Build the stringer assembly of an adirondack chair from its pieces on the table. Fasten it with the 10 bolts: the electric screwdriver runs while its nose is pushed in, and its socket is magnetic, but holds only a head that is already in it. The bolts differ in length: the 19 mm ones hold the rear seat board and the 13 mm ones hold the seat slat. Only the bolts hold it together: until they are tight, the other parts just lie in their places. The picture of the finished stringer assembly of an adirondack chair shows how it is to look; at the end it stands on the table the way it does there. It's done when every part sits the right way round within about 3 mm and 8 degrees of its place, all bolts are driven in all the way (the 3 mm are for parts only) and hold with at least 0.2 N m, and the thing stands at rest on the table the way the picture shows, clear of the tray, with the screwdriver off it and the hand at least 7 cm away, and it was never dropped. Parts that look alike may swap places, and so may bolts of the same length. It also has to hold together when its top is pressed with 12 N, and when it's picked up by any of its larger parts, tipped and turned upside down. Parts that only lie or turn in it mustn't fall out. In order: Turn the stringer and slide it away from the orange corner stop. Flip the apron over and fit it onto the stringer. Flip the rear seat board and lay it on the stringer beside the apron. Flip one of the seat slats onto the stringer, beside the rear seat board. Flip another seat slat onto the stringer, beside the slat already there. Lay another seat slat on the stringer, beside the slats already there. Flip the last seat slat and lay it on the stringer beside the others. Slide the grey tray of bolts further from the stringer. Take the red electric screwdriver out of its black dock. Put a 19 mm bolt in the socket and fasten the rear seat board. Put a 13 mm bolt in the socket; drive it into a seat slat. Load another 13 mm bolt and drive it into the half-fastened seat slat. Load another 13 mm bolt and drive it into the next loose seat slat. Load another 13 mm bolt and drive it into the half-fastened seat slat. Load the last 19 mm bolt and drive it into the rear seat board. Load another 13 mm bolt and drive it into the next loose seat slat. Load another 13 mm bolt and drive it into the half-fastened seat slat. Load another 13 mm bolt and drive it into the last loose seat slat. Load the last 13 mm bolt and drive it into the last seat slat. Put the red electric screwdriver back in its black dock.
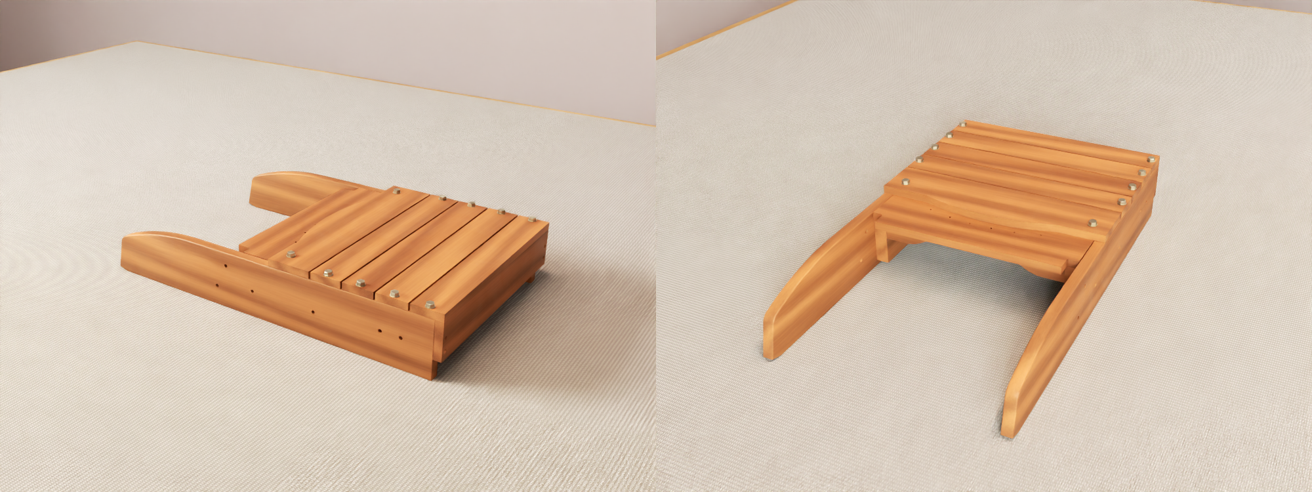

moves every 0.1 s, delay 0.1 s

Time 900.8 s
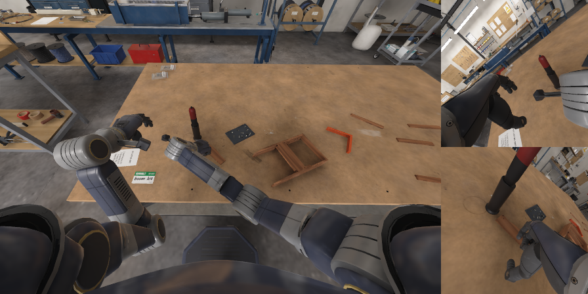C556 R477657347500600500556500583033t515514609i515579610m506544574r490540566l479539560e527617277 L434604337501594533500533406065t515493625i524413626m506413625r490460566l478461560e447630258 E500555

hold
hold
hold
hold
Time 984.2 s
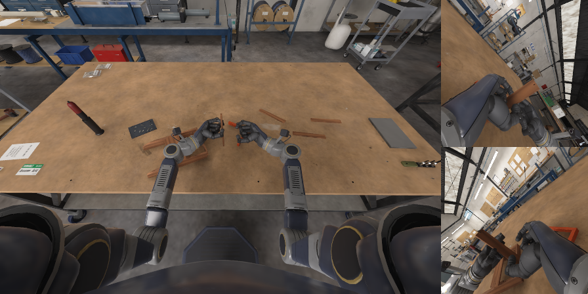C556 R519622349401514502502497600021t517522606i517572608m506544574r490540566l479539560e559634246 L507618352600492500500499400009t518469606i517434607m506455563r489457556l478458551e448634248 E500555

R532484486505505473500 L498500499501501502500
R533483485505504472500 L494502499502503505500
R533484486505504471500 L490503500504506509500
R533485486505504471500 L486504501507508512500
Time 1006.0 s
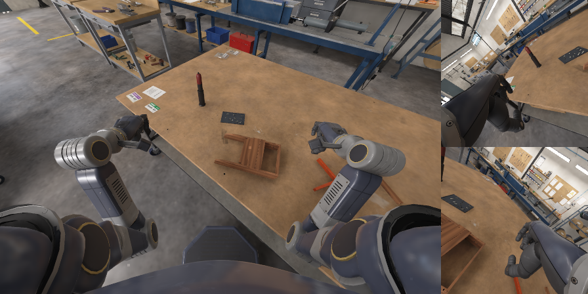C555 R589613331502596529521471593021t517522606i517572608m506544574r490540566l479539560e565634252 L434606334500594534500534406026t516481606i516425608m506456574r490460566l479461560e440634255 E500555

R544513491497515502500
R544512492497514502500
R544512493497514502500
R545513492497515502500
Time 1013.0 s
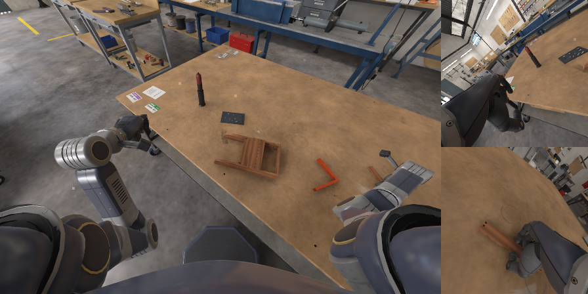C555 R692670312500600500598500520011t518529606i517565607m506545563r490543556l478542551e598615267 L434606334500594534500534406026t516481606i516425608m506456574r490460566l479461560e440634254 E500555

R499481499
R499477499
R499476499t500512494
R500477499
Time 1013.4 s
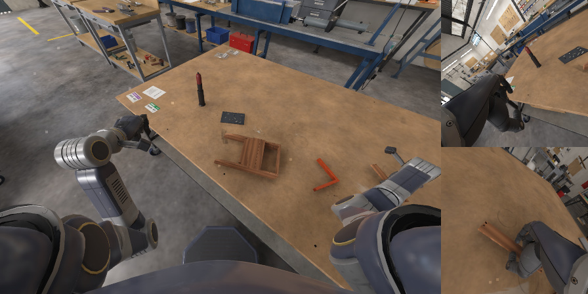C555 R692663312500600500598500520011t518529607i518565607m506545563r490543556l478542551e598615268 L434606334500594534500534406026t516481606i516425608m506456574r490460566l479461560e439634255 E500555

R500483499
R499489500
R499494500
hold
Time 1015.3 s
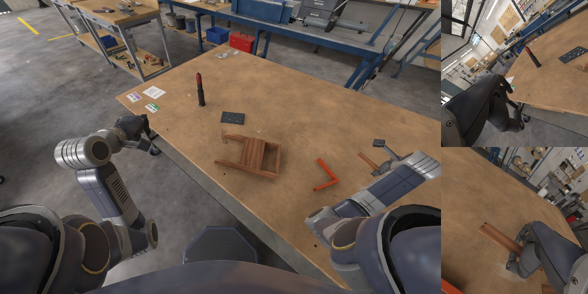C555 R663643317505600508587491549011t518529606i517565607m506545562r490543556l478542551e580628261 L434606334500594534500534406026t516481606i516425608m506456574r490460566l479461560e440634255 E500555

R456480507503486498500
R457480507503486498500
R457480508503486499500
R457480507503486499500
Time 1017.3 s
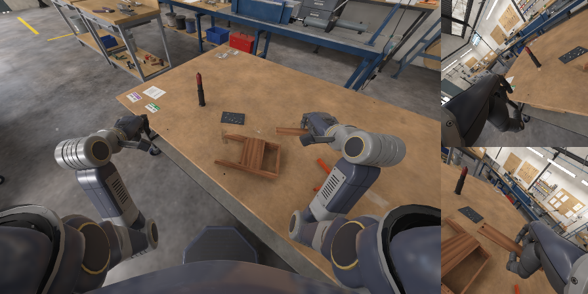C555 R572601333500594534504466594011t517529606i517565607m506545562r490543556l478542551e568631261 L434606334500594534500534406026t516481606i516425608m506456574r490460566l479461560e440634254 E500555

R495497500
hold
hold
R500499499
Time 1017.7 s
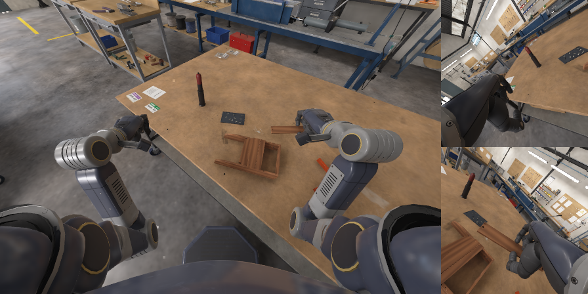C555 R568600333500594534499466594011t517529606i517565607m506545563r490543556l478542551e569631263 L434606334500594534500534406026t516481606i516425608m506456574r490460566l479461560e440634254 E500555

B500500499
B500500492
B500500480
B500501468
B501501457
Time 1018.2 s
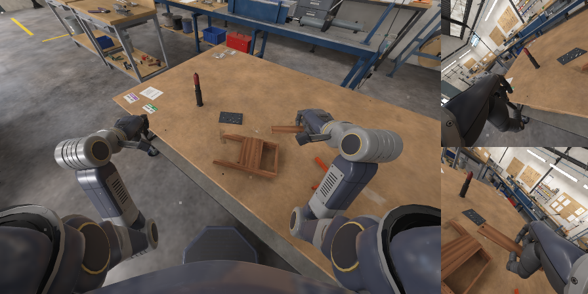C555 R570600333500594534500466594011t517529606i517565607m506545562r490543556l478542551e570631262 L435606334501594534499534406026t516481606i516425608m506456574r490460566l479461560e441634255 E500555

B501501447
B500502439
B500502432
B501502427
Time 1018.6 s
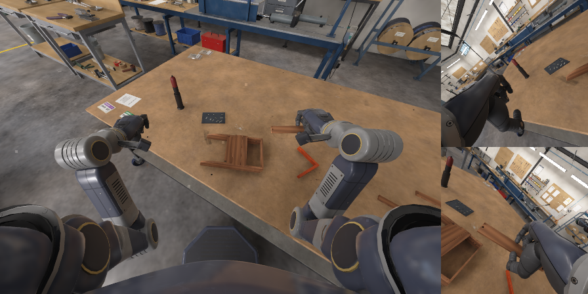C555 R566598333501594534502466594011t517529606i517565607m506545562r490543556l478542551e564629263 L431605337501594534498534406026t516481606i516425608m506456574r490460566l479461560e435632258 E500555

B501502424
B501502424
B501501425
B501501428
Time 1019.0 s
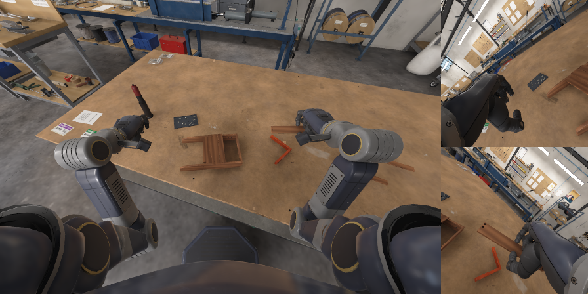C555 R571596335501594534502466594011t517529606i517565607m506545562r490543556l478542551e570627264 L437602339501594534498534406026t516481606i516425608m506456574r490460566l479461560e440630259 E500555

B500502433
B500502441
B501501449
B501501459
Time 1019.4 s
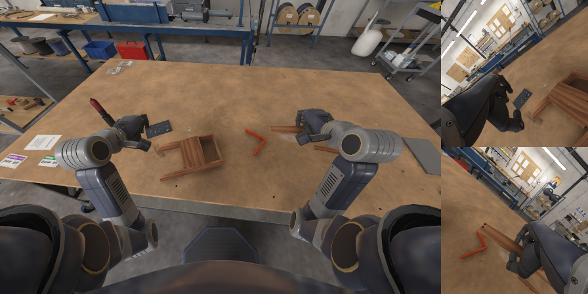C555 R571597332500594534502466594011t517529606i517565607m506545562r490543556l478542551e569628262 L436603336501594534498534406026t516481606i516425608m506456574r490460566l479461560e440631257 E500555

B500501470
B500500483
hold
hold
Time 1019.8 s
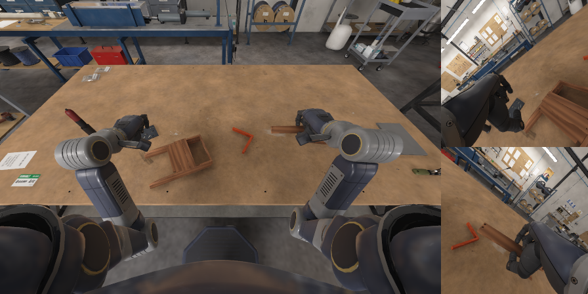C555 R565599333500594534500466594011t517529606i517565607m506545562r490543556l478542551e565630262 L430606334500594534500534406026t516481606i516425608m506456574r490460566l479461560e436633254 E500555

hold
hold
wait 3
Rt500512495
hold
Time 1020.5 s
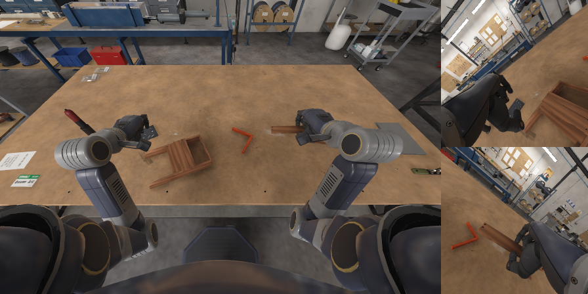C555 R565599333500594534500466594011t517529606i517565607m506545562r490543556l478542551e565630263 L430606334500594534500534406026t516481606i516425608m506456574r490460566l479461560e436633254 E500555

hold
hold
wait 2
Lt500499500i500502500
R497501500500500502500 L502500500500500498500i500502499
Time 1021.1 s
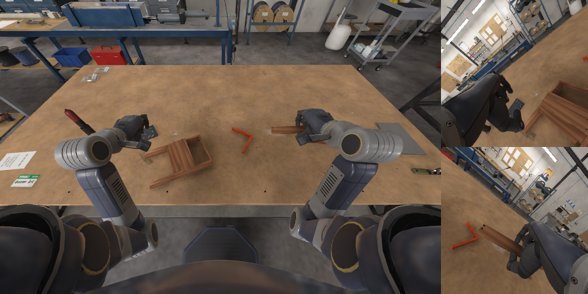C555 R565599333500594534500466594011t516529606i517565607m506545562r490543556l478542551e565630263 L430606334500594534500534406026t516481606i516425608m506456574r490460566l479461560e436633254 E500555

R492502502499499506500 L504501502499501494500t501494499i501506498m500500498r500499498l500500498
R485505504498498511500 L508503504498502488500t501489498i502510497m500500497r500500497l501500497
R478509507497497516500 L512505506497503483500t501488498i502511497m500500497r500500497
R472512509497496521500 L516506508497504479500t500503501i499497502m500501500r500500499l501500500
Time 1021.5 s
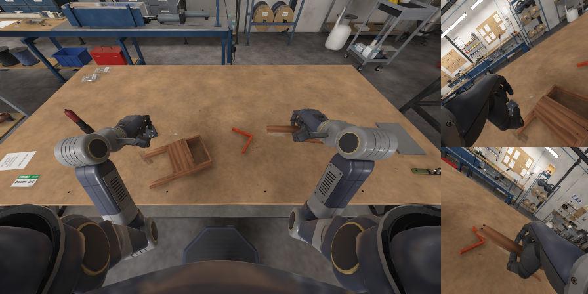C555 R559601335488594532502468595011t516529606i517565607m506545562r490543556l478542551e564630262 L433607335513594532503532405014t517474605i518433605m506456572r490460564l479461557e435633255 E500555

R468513510496496524500 L518507510497504476500m500500503r500500502l500500502
R467514510496496525500 L519508511496504475500
R467514510496496525500 L519509511496504474500r500500502l500500502
R466515511496496525500 L519510511496504474500i500499500
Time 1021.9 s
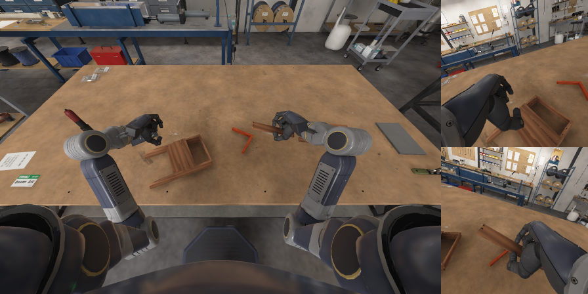C555 R544606339453585524506476597011t516529606i517565607m506545562r490543556l478542551e560632258 L443610340548585524506524403021t517478606i517428608m506456574r490460565l479461559e436633255 E500555

R466516511496496525500 L520510511496505474500
R466516511496496525500 L520510511496505475500
R466516512496496525500 L520510510496504475500
R465516512496496525500 L521510510496504474500
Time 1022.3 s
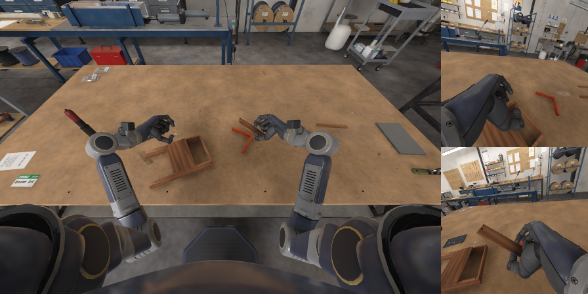C555 R528613344424563515507485599011t516529606i517565607m506545562r490543556l478542551e555634252 L453614345578561515507515401022t517479606i517428608m506456575r490460566l479461560e438633254 E500555

R465516511497496525500 L521511510496504474500
R464516510497496524500 L521511510496504475500
R464517510496496524500 L522511510496504475500
R465516510496496523500 L524510510497503476500
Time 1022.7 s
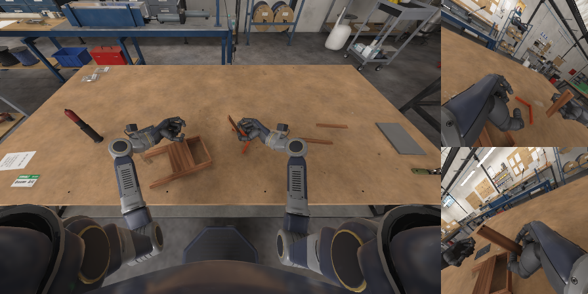C555 R511618349405531506504494600011t516529606i517565607m506545562r490543556l478542551e553634248 L463618349596527506505506400022t517479606i517428608m506456575r490460566l479461560e440634252 E500555

R469515509497497521500 L526510509497503478500
R476511506498498517500t502512494 L531507507497503482500
R484507504499499511500 L536503505498502487500
R492503502499499506500 L538500502499501493500
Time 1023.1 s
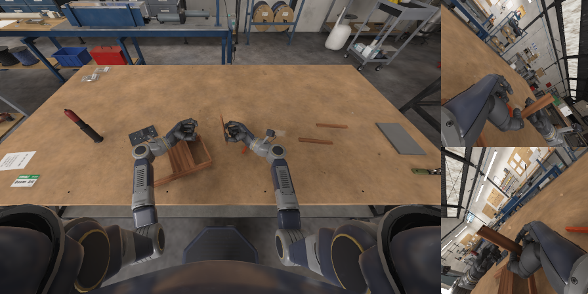C555 R499623353400503500500500600011t516529606i517565607m506545563r490543556l478542551e552634249 L476620353600497500500500400022t517479606i517428608m506456575r490460566l479461560e442634251 E500555

L538498499
R499499499 L531497498
L521498499
L511499499
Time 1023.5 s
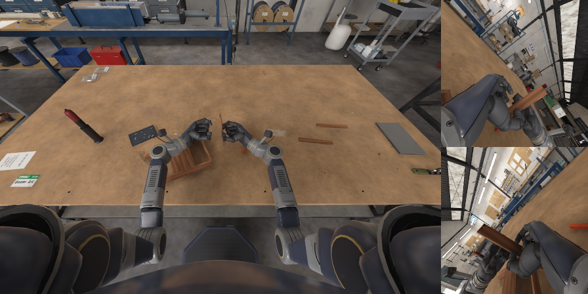C555 R498624353400499500500500600011t517529606i517565607m506545562r490543556l478542551e552634250 L490620354600493500500500400022t517479606i517428608m506456575r490460566l479461560e443634250 E500555

hold
L500499499
hold
L500499499
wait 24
L502499499
L504498499500499499500
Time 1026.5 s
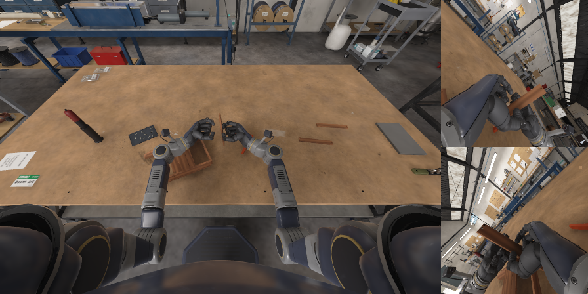C555 R498624353400499500500500600011t517529606i517565607m506545562r490543556l478542551e552634250 L492619354600493500500500400022t517479606i517428608m506456575r490460566l479461560e443634250 E500555

L508497500499499498500
L512497500499498498500
L513497500499498498500
L513498499
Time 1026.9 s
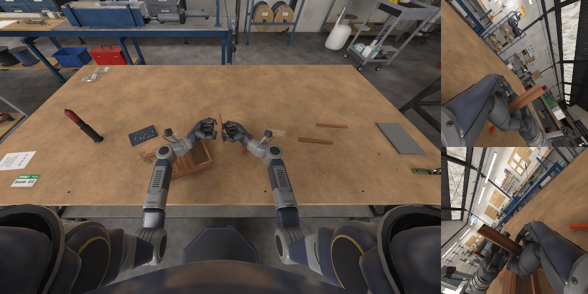C555 R498624353400499500500500600011t517529606i517565607m506545562r490543556l478542551e552634250 L495619354600491502502499400022t517479606i517428608m506456575r490460566l479461560e443634249 E500555

L511498500
L509498500
L506499499
L504499499
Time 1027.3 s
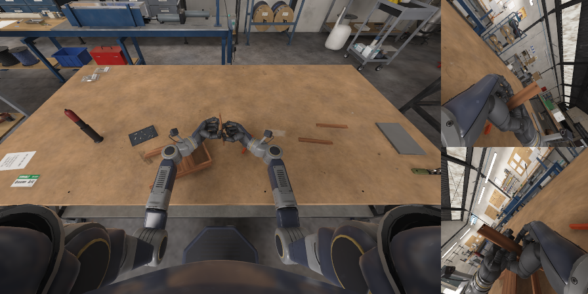C555 R498624353400499500500500600011t517529606i517565607m506545563r490543556l478542551e552634250 L500618354599490503502498400022t517479606i517428608m506456575r490460566l479461560e444634249 E500555

hold
L501499499
hold
hold
hold
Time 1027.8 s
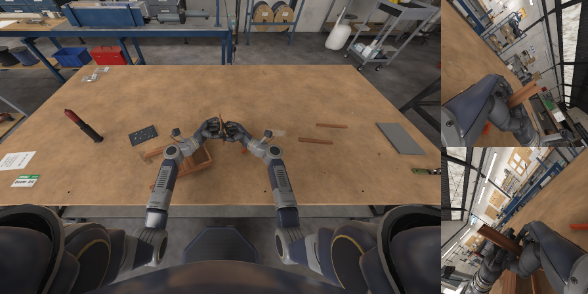C555 R498624353400499500500500600011t517529606i517565607m506545562r490543556l478542551e552634250 L502618354599490503502498400022t517479606i517428608m506456575r490460566l479461560e444634249 E500555

Lt500499500i500501500
Lt500495499i501505498m500500498r500500499l500500499
Lt501490498i502510497m500500497r500500497l500500497
Lt501487496i502512495m500500497
Lt501489497i501510497m500500497r500500497l501500497
Lt500494499i500505499m500500497r500500497l501499498
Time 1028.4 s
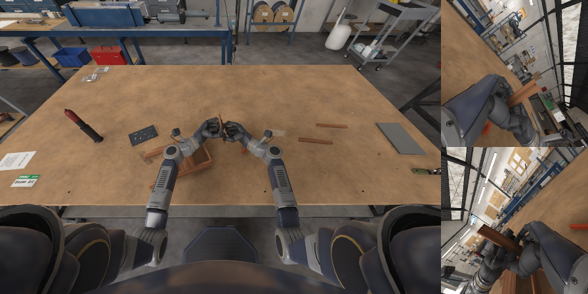C555 R498624353400499500500500600011t517529606i517565607m506545562r490543556l478542551e552634250 L501618354599490503502498400010t517471605i518435605m506456572r490460563l479461557e444634249 E500555

Lt501493498i501507498m500500497l501499498
Lt501492497m500500497r500500497l500500498
Lt501489496i502511497m500500497l500500498
Lt501488496i502511496m500500497r500499497l500500498
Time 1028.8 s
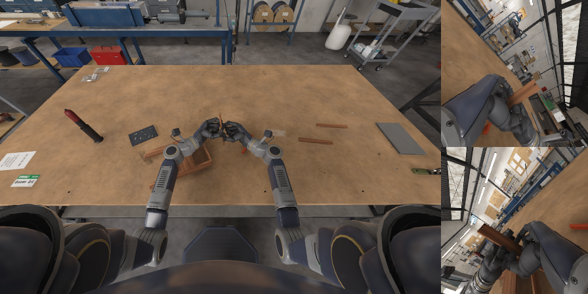C555 R498624353400499500500500600011t517529606i517565607m506545563r490543556l478542551e552634250 L501618354599490503503498400010t517471605i518435606m506456568r490460560l479460554e444634249 E500555

Lm500500497l500499498
Li502511495m500500497r500499498l500499498
L500499499500500499500m500499498r500499498
Lm500499498l500499499
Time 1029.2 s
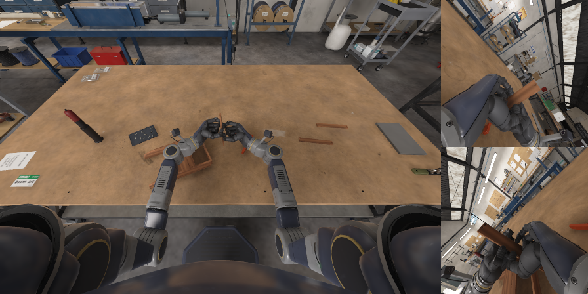C555 R498624353400499500500500600011t517529606i517565607m506545562r490543556l478542551e552634250 L501618354599490503503498400010t517471606i518436607m506456564r490459557l479459552e444634249 E500555

Lr500499499
Lr499499499
Lr499498499
Rt501511495i502489495
hold
Rt501507497i501493497
Rt500502499i500498499
Rt500499500i500501500
Rt500497500i500503500
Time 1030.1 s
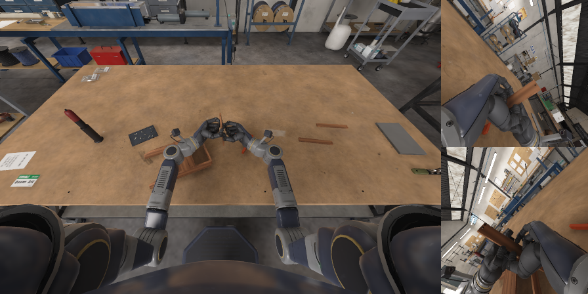C555 R498624353400499500500500600011t517529606i517565607m506545563r490543556l478542551e552634250 L501618354599489503503498400010t517470606i518436607m506455563r490457556l478458551e444634249 E500555

Rt500495501i500504500
Rt499496500
hold
Rt500498500m500499505r500499502l500499501
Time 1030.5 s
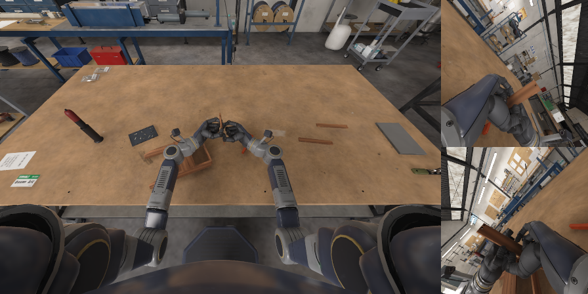C555 R498624353400499500500500600017t517525607i517569607m506545563r490543556l478542551e552634250 L501618354599489503503498400010t517470606i518436607m506455563r490457556l478458551e444634249 E500555

Rt500496500i499503500m500498507r500498506l501498505
Rt500497500m500499509r500499505l500498504
Rm500500506r500499503l501498506
Rm500501504r500498503
